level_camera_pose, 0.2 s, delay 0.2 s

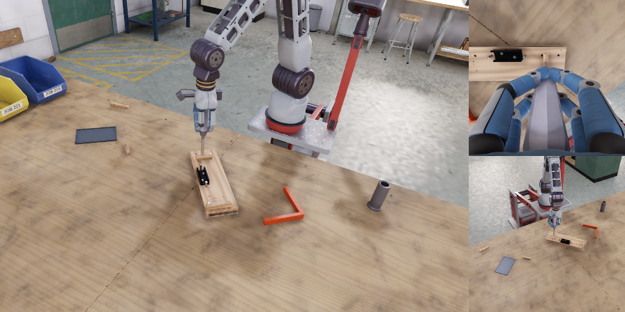R -47 605 962, -1 100 3, -29 -3 96, 0, tips 21 -2 144, 18 7 145, -18 3 145, -18 -7 145. Base. Camera 764, 5 59 80, 100 -9 0
R488651491499600503471497596000t500500500i500500500m500500500r500500500 B500500500

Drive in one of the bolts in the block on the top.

R488651491500600502502498600000t497523485i500465476m500466474r500534476
